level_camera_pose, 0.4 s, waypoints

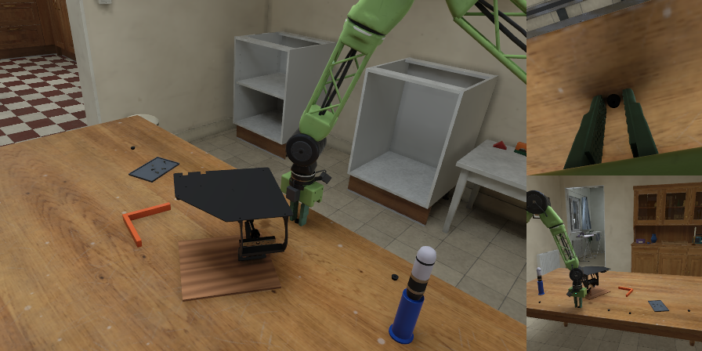R 132 645 903, 0 100 0, 71 0 -71, 23. Base. Camera 643, 3 48 88, 100 -5 0
R533661476500600500571500429023 B500500500

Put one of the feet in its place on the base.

R533661476501600500571500429011
